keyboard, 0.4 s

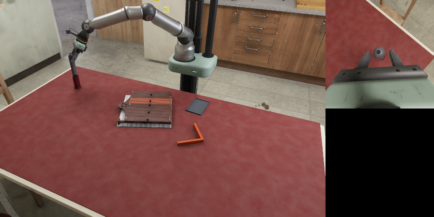R -558 652 1434, -53 82 -23, -39 0 92, 56. Base. Camera 1616, 0 58 81, 100 0 0

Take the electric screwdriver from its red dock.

> a6 f9 s3
